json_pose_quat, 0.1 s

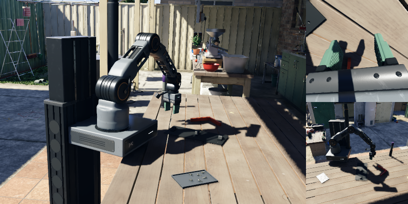R 101 522 79, 0 0 -100, -93 38 0, 62. Base. Camera 817 -1078 571, -45 86 -25, 88 47 3
{"arm": {"position": [0.101, 0.522, 0.079], "rotation": [0.002, 0.559, -0.829, -0.001], "gripper": 0.062}, "base": [0.000, 0.000, 0.000]}

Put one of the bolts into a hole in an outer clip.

{"arm": {"position": [0.101, 0.522, 0.082]}, "base": [0.000, 0.000, -0.001]}
